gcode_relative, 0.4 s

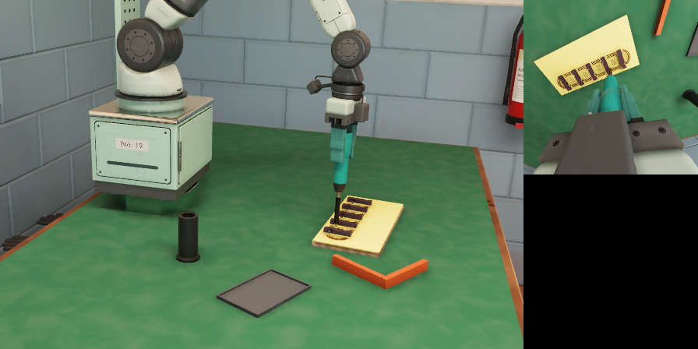R 442 -53 178, 0 -1 -100, -32 -95 1, 34. Camera 577 -1385 552, -21 93 -31, 97 24 4

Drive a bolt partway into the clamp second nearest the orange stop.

G91 G1 X0.0 Y0.3 Z-0.9 A0.0 B0.0 C0.0 S0.3
